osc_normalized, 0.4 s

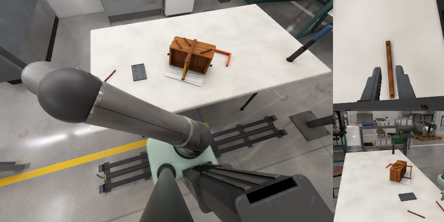R 390 367 99, -1 -47 -88, -100 3 0, 22. Base. Camera -11 134 627, 39 -11 -91, -28 -96 0

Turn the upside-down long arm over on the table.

[0.012, 0.239, -0.268, -0.451, 0.020, 0.000, 0.60, 0.000, 0.000, 0.000]
